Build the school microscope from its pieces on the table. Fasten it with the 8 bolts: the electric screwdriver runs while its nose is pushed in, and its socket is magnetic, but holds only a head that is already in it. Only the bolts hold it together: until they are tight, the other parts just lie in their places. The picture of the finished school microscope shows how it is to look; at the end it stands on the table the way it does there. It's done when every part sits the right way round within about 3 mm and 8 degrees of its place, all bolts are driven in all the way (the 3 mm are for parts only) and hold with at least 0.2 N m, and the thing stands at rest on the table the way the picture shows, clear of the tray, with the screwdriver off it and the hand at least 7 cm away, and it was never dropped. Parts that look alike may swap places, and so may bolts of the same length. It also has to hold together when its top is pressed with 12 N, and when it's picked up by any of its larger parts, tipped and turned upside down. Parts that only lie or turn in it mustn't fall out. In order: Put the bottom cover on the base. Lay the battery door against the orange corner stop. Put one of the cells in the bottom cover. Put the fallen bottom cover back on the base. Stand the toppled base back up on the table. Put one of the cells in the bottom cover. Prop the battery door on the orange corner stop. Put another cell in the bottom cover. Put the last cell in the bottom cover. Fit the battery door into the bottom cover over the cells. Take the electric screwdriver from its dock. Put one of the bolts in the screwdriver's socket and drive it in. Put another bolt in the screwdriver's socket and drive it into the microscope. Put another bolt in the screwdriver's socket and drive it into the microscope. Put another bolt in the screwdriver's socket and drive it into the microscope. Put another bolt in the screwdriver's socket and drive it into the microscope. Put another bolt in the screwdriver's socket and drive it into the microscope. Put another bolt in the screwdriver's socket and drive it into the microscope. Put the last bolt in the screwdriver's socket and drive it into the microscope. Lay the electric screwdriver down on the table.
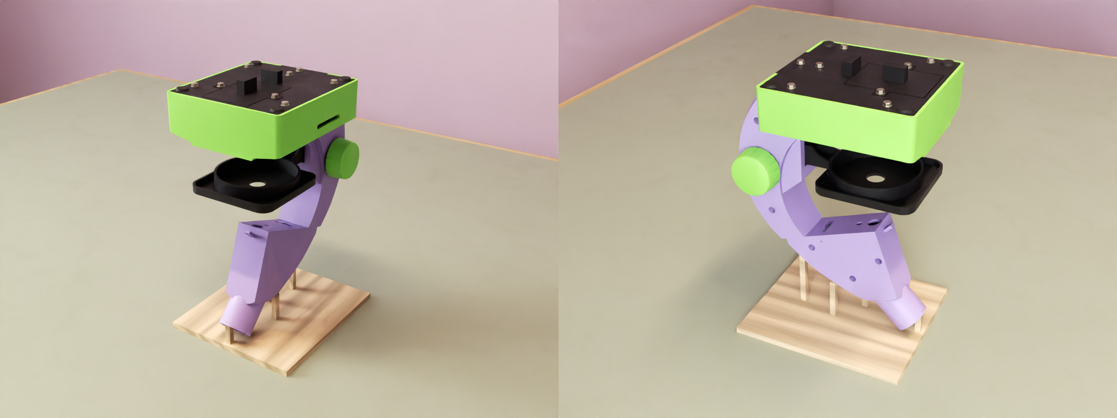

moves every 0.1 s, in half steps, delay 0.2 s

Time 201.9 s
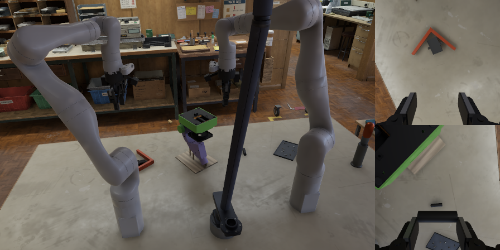C530 R545636534501600500520500598048e584534471 L424626511500600499486499401053e387546441

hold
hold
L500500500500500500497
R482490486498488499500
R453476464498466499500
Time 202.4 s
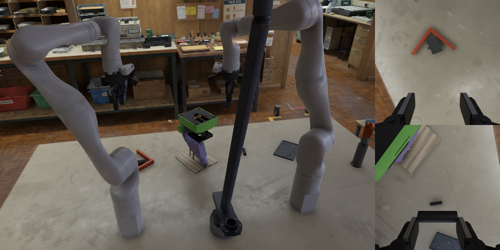C530 R544636534500600501519499598048e585534470 L424626511500600499486499401057e388546441

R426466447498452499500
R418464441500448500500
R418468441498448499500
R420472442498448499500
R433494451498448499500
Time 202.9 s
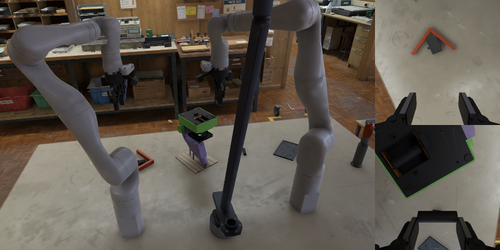C530 R526627521500600500478500598048e582534468 L424626511500600499486499401054e388546441

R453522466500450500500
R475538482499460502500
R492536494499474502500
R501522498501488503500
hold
